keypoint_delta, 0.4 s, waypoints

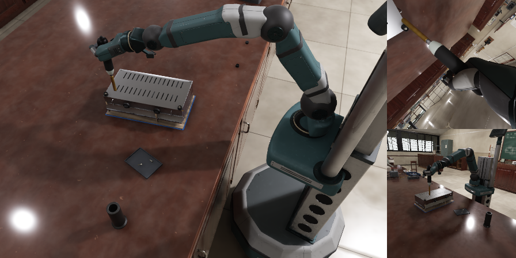R -338 645 895, -67 18 72, -69 18 -70, 0, tips 36 65 102, 20 35 71, 5 35 71. Base. Camera 944, -1 78 63, 100 1 0

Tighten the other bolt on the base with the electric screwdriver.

R646490458494500495495501494t498508495i501511484m500510481 B500500500
